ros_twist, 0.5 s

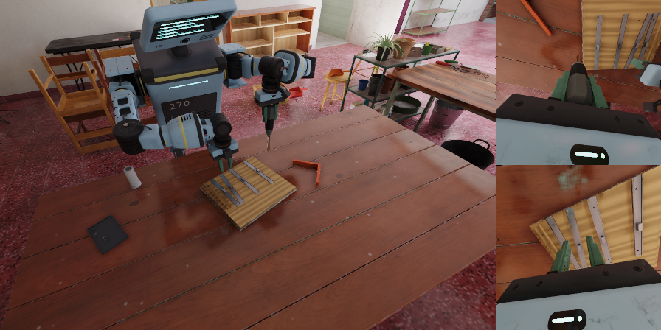R 449 44 100, 0 1 -100, -12 99 1, 31. L 418 263 265, 1 0 -100, 1 -100 0, 34. Base. Camera 1179 -157 766, -70 29 -66, 40 91 -3

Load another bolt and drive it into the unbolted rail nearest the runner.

right_twist: {linear: {x: 0.029, y: 0.000, z: -0.023}, angular: {x: 0.00, y: 0.00, z: 0.00}}
right_gripper: {position: 0.025}
left_twist: {linear: {x: 0.000, y: 0.000, z: 0.000}, angular: {x: 0.00, y: 0.00, z: 0.00}}
left_gripper: {position: 0.000}
cmd_vel: {linear: {x: 0.000, y: 0.000}, angular: {z: 0.000}}
